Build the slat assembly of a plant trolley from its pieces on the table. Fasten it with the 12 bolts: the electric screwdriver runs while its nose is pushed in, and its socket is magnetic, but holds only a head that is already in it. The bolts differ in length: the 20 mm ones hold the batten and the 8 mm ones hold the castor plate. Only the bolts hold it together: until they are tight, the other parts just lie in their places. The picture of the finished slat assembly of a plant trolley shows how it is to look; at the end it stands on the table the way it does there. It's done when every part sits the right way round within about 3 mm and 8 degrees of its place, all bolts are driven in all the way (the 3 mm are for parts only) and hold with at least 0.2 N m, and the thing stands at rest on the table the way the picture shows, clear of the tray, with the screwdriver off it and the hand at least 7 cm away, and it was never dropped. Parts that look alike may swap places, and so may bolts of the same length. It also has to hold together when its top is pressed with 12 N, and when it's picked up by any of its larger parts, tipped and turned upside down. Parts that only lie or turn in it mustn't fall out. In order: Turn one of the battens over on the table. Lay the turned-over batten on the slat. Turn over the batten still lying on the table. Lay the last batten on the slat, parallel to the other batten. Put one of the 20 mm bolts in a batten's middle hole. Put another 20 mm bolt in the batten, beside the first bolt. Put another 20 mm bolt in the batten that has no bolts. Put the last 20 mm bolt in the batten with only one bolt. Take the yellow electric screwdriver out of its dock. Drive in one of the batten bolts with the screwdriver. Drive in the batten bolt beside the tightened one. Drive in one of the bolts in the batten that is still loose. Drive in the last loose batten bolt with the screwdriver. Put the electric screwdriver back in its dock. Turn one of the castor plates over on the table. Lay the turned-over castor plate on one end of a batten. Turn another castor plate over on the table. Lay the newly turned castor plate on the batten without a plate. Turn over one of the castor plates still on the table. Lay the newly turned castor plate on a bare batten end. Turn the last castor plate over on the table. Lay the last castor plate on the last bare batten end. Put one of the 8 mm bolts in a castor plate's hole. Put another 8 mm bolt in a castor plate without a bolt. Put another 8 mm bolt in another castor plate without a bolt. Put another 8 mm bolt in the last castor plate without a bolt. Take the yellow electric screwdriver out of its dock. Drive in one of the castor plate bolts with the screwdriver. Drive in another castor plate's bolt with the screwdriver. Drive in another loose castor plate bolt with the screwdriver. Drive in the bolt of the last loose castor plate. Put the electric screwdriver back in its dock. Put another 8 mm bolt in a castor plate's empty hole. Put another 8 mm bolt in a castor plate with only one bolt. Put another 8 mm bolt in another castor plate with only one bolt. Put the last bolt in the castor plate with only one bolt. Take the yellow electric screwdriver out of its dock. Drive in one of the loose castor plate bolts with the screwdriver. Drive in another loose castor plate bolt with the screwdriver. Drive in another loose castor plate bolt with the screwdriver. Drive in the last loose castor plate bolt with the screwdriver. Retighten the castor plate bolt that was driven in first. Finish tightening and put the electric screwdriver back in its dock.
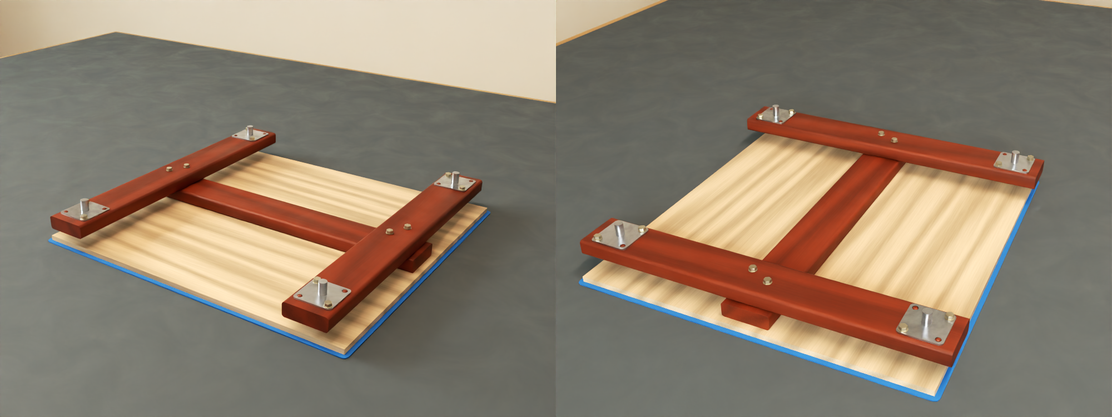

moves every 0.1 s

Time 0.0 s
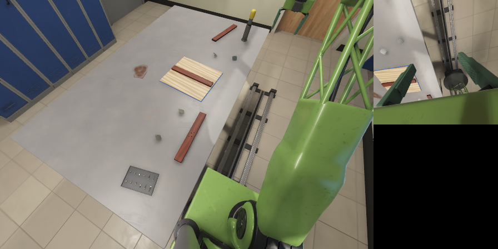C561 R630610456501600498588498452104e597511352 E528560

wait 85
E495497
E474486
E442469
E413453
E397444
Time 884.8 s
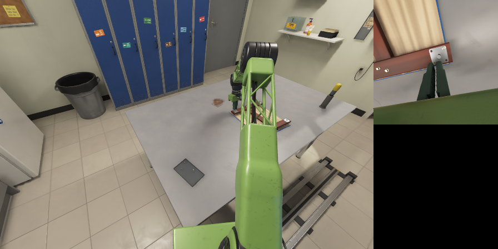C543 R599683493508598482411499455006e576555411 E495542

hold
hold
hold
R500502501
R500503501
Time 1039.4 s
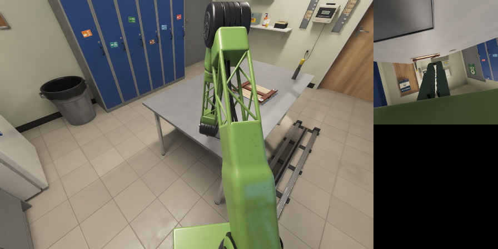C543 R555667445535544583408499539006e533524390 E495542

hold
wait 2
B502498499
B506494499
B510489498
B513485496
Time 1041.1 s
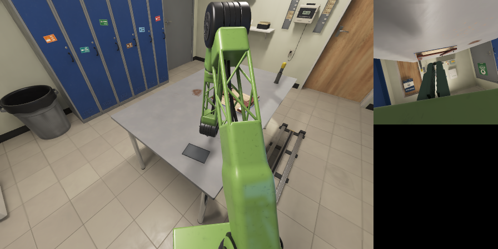C543 R555667445535544583408499539006e530524387 E495542

B546453488
B548452488
B550451488
B551450487
B552450487
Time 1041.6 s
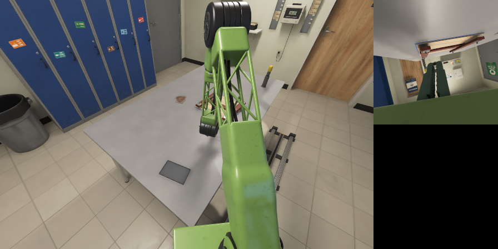C543 R555667445535544583408499539006e529524387 E495542

B553451487
B553452488
B553453488
B552454488
B551456488
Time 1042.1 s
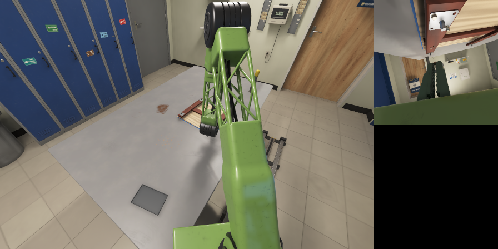C543 R555667445535544583408499539006e530524387 E495542

B550458488
B548460489
B546462489
B544465490
B542468491
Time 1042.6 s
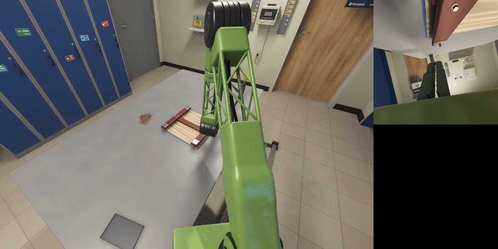C543 R555667445535544583408499539006e531524387 E495542

B539470491
B535473492
B531477493
B527480494
B523483495
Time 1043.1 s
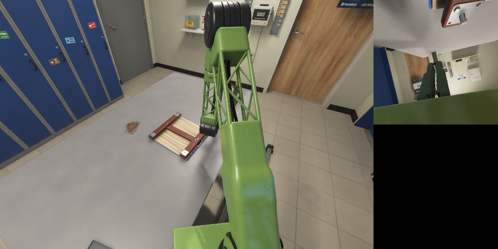C543 R555667445535544583408499539006e531524389 E495542

B519486496
B515489497
B511493498
B506496499
hold
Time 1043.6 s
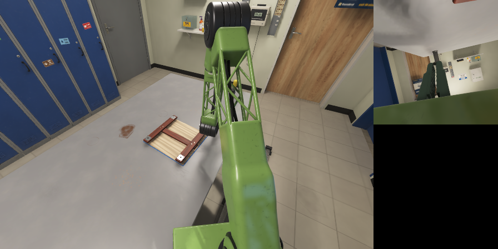C543 R555667445535544583408499539006e532524390 E495542

hold
hold
hold
hold
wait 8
R500500500501503503500
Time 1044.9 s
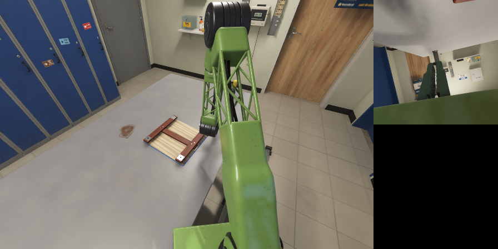C543 R555667445535544583408498540006e533524390 E495542

R499501499503508506500
R498501498505514510500
R498502497507519514500
R498502497508521516500
R497502497509521516500
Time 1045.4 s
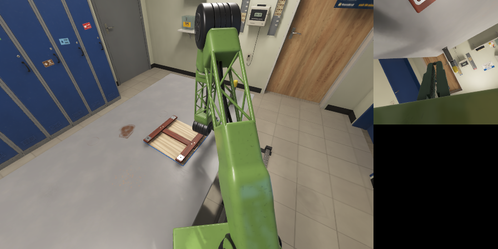C543 R554668444549545575428471564006e525524389 E495542

R497502496509522516500
R497502497510522516500
R497502497511522515500
R497502497511522515500
R497502496511522515500
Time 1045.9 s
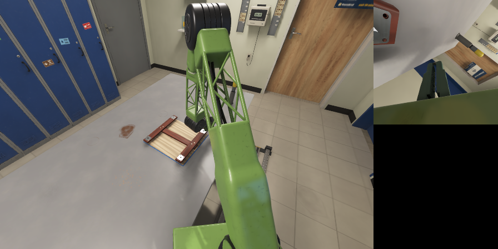C543 R552669442563548561473441576006e517524388 E495542

R497501496512521514500
R496503496512521514500
R497503497512522514500
R497502496512522514500
R496502496512522513500
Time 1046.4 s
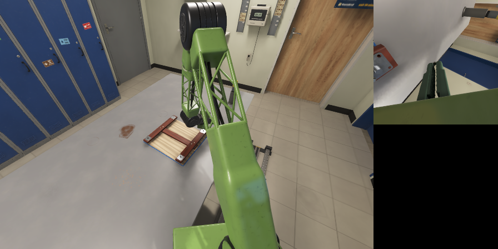C543 R549670440571553546517424563006e513524386 E495542

R496503496513522512500
R495503497513522512500
R495502496513522513500
R495502496513522512500
R495503496513522511500
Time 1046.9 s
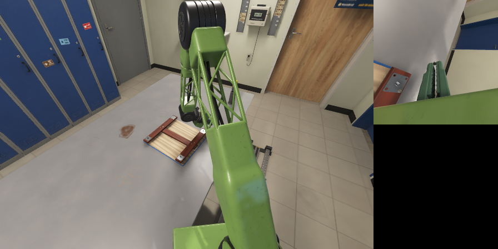C543 R546672438573562528558422522006e512523385 E495542

R495504497513522511500
R496503496513523511500
R495503497512523511500
R495503497512523511500
R495503497512524511500
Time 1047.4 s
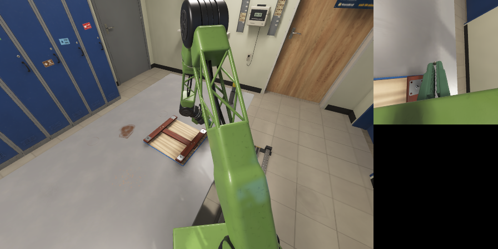C543 R543674437568572513572436473006e514522385 E495542

R494503497512524510500
R495503497512524509500
R495503498511524509500
R495503498511525509500
R494503497511525509500
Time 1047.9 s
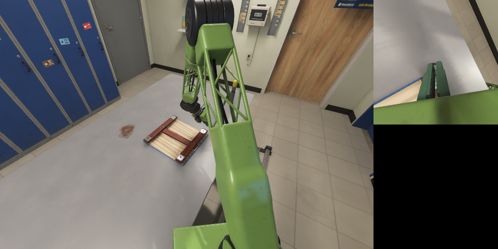C543 R540675436557582500558460429006e518521384 E495542

R493503497511525508500
R493502497510525508500
R493502498509526508500
R494502498509526507500
R493503498509526507500
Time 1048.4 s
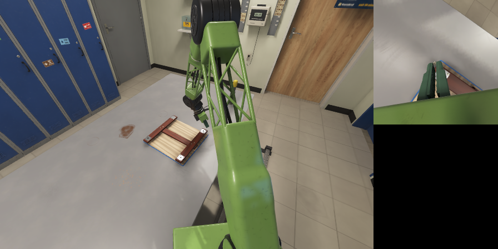C543 R537676435543590491519482403006e522519384 E495542

R492502498508526507500
R493502499507527507500
R493503499507527507500
R493502498507527506500
R492501498506526505500
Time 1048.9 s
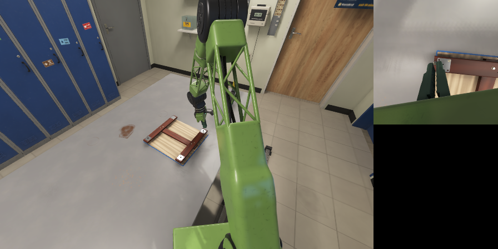C543 R533677434526596487468495405006e527518384 E495542

R493502499506525505500
R495502499505521505500
R496501499503515504500
R498500500501509502500
R499500500
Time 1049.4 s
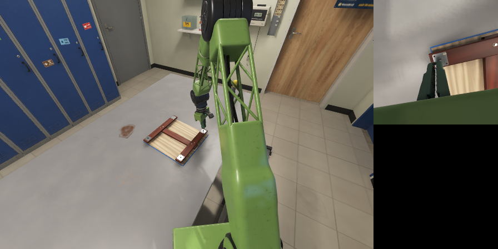C543 R531678434516598487442498418006e529517383 E495542

hold
hold
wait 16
R499501501
R496505503
R495507504
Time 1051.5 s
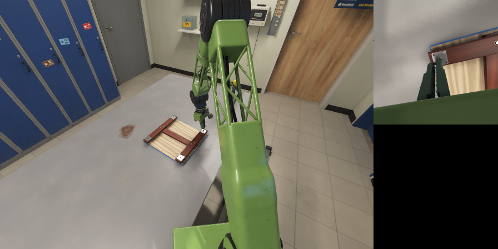C543 R530679434516598487442498418006e529518384 E495542

R495508503
R496507502
R498506501
R500504500
R501503500
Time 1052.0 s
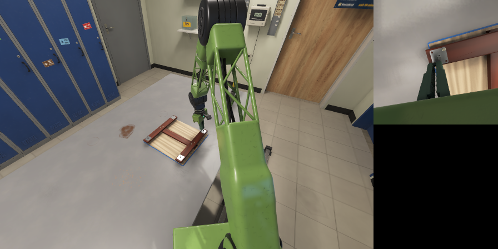C543 R529682435516598487442498418006e527521387 E495542

R500503500
hold
hold
hold
hold
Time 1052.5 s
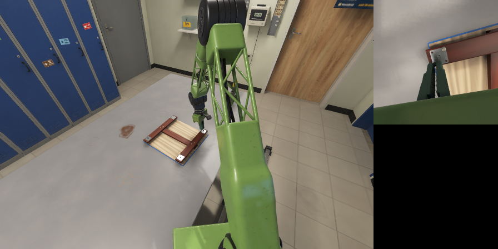C543 R529682435516598487442498418006e527521387 E495542

hold
R500501500
R500500500
R499499501
R498499502
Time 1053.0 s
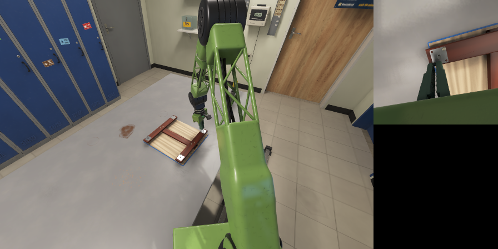C543 R528682435516598487442498418006e527521386 E495542

R498500502
R500501501
R500502500
R500503500
R500502500
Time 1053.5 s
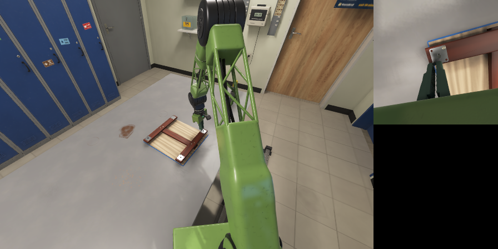C543 R528683436516598487442498418006e527521387 E495542

hold
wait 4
R500501500
hold
R500502500
R500502500
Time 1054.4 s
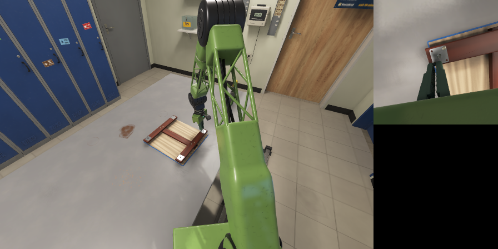C543 R528683436516598487442498418006e527522387 E495542

hold
hold
hold
hold
hold
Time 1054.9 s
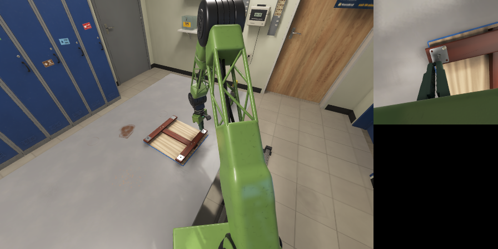C543 R528683436516598487442498418006e527522387 E495542

hold
hold
R500501500
hold
hold
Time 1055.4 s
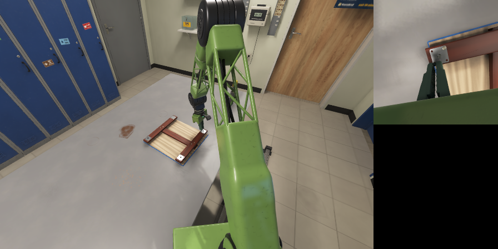C543 R528683436516598487442498418006e527522387 E495542

hold
hold
hold
hold
hold
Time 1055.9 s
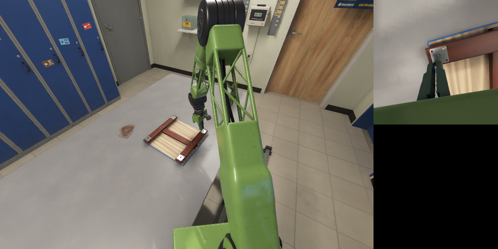C543 R528683436516598487442498418006e527522387 E495542

hold
hold
hold
hold
hold
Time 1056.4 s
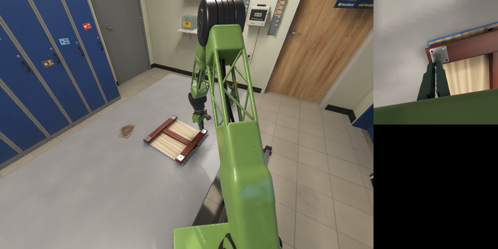C543 R528683436516598487442498418006e527522387 E495542

hold
hold
hold
hold
hold
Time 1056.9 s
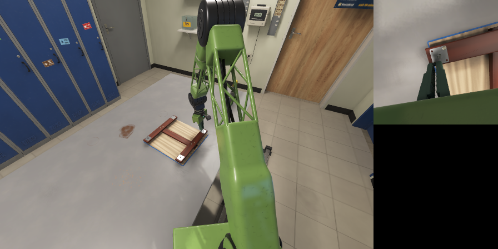C543 R528683436516598487442498418006e527522387 E495542

hold
hold
hold
hold
hold
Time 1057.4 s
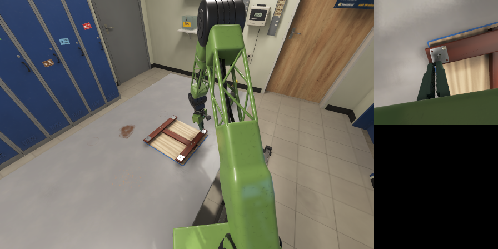C543 R528683436516598487442498418006e527522387 E495542

hold
hold
hold
hold
hold
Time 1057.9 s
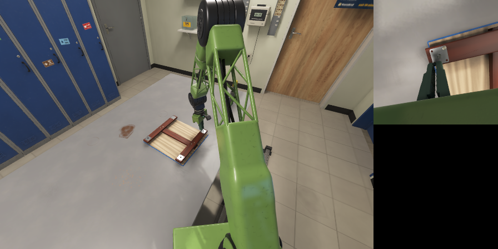C543 R528683436516598487442498418006e527522387 E495542

hold
hold
hold
hold
hold
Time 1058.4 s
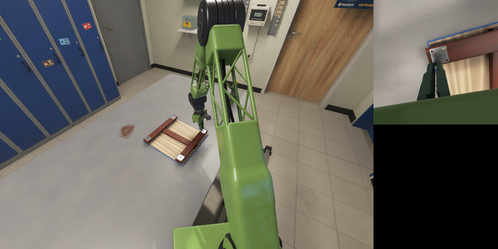C543 R528683436516598487442498418006e527522387 E495542

hold
hold
hold
hold
hold
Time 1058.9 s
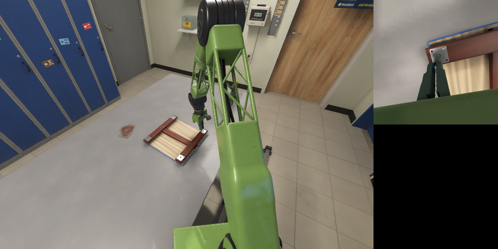C543 R528683436516598487442498418006e527522387 E495542

hold
hold
hold
hold
hold
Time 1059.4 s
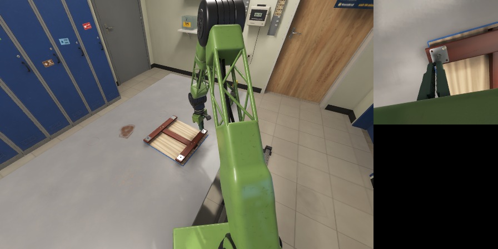C543 R528683436516598487442498418006e527522387 E495542

hold
hold
hold
R500500500501500500505
hold
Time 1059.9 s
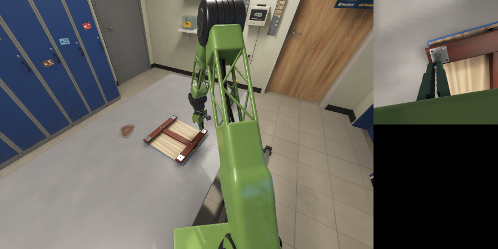C543 R528683436516598487442499418007e527521387 E495542

hold
hold
hold
R500496500
R501491500
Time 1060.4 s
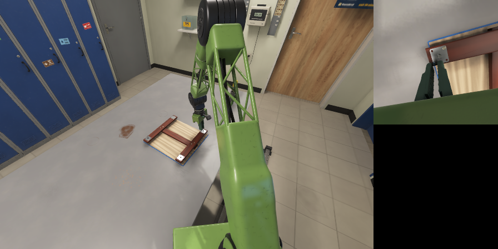C543 R528682436516598487442499418011e527521387 E495542

R501484501
R504479505500501501506
R511474515500503501500
R518470524501504501509
R521470528501504501500
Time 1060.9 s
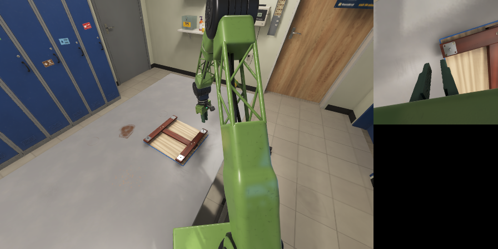C543 R534668443513598488439499421023e532515382 E495542

R523470530501505501506
R524472532502505501500
R525471531502505501507
R525472531502505501500
R525473533502505501507
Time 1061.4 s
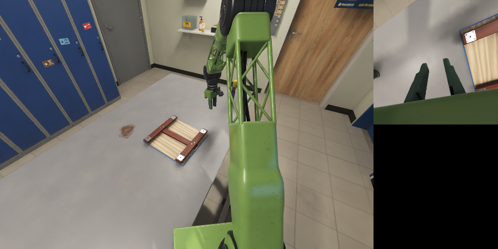C543 R548652461510599490431499428039e543513381 E495542

R525474534502505501500
R525476534501505501506
R525478534501505501500
R525480533502506501507
R525481533502506501500
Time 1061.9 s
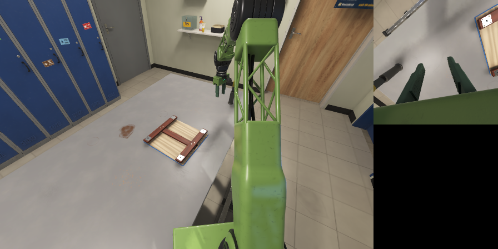C543 R562639480506599491424499435054e552517385 E495542

R526480534502505501506
R527480534502505502500
R528481534503506502504
R527481535503506501500
R526482536502506501500
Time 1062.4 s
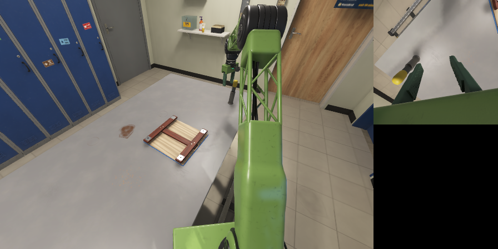C543 R577627499503600494417499444063e561526392 E495542

R527485537502505501500
R529488537502505501500
R528489537502506501500
R526490536502506501504
R525492535502506501500
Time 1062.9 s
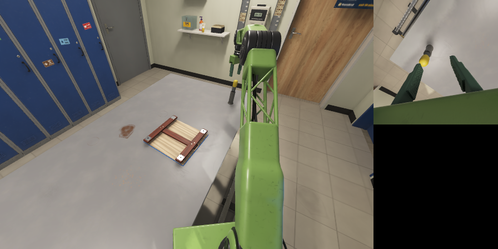C543 R592620519500600497411499454067e571545405 E495542

R523494531502505501500
R517497522502503501497
R510498514501502501500
R504499507
hold
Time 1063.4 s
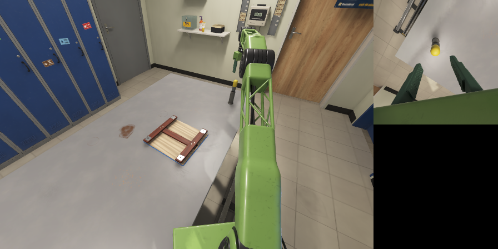C543 R599618528498600499409498458064e577563414 E495542

hold
hold
hold
R500500500
hold
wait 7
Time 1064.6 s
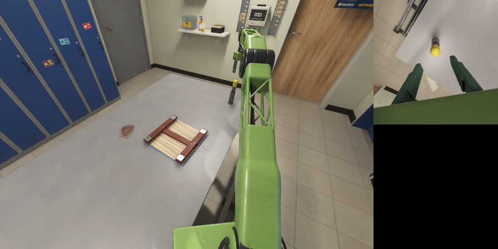C543 R599618528498600499409498458064e577563415 E495542

R500505500500500500503
R500514500500500500503
R501525500500500500491
R501535499
R501542498500500500497
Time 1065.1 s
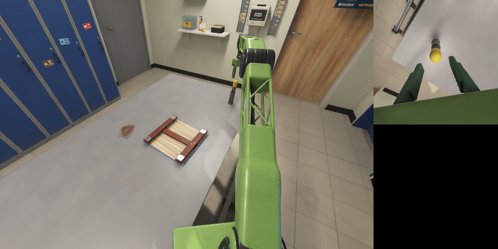C543 R599631528498600499409498458054e577563415 E495542

R502543498
R502539498501500500496
R500533498
R499525499500500500496
R500521500
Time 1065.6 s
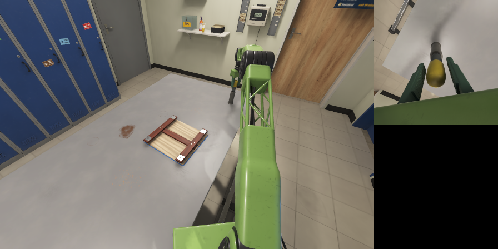C543 R599650527498600499409498458048e578565415 E495542

R501513500
R501504500
hold
hold
hold
R500499500500500500474
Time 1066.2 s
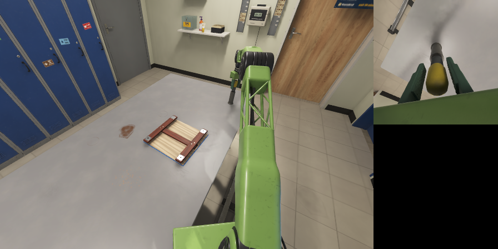C543 R600653527498600499409498458048e578566416 E495542

hold
R500500500
hold
hold
hold
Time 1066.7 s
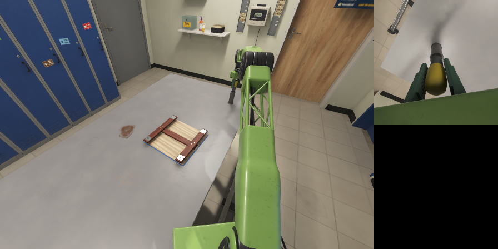C543 R600652527498600499409498458035e578566416 E495542

R500499500
R499493501
R499483502
R500472501
R500464499
